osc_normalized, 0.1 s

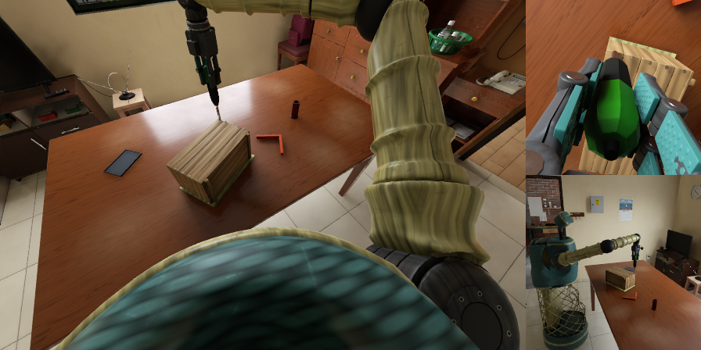R 828 -29 341, 1 1 -100, -75 -66 -2, 31. Base. Head -17 54. Camera 120 -21 676, 56 -17 -81, -28 -96 0

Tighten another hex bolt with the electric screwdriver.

[0.000, 0.000, 0.028, 0.000, 0.000, 0.000, 0.61, 0.000, 0.000, 0.000, 0.000, 0.000]
